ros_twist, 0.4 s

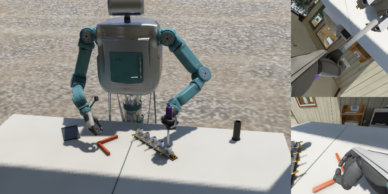R 438 -82 836, -19 62 -76, 98 6 -19, 1, tips 17 35 106, 18 59 108, 6 43 74. L 527 331 961, 81 59 1, -59 80 -12, 0, tips 35 -64 103, 20 -37 68, 5 -37 67. Base. Camera 2022 437 1841, -89 -15 -43, -16 99 -2

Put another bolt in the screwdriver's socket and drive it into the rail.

right_twist: {linear: {x: 0.000, y: 0.000, z: 0.000}, angular: {x: 0.00, y: 0.00, z: 0.00}}
right_gripper: {position: 0.002}
right_thumb: {thumb_x: 0.000, thumb_y: 0.000, thumb_z: 0.000}
right_index: {index_x: 0.000, index_y: 0.000, index_z: 0.000}
right_middle: {middle_x: 0.000, middle_y: 0.000, middle_z: 0.000}
left_twist: {linear: {x: 0.000, y: 0.002, z: -0.019}, angular: {x: 0.00, y: 0.00, z: 0.00}}
left_gripper: {position: 0.000}
left_thumb: {thumb_x: 0.000, thumb_y: 0.000, thumb_z: 0.000}
left_index: {index_x: 0.000, index_y: 0.000, index_z: 0.000}
left_middle: {middle_x: 0.000, middle_y: 0.000, middle_z: 0.000}
cmd_vel: {linear: {x: 0.000, y: 0.000}, angular: {z: 0.000}}
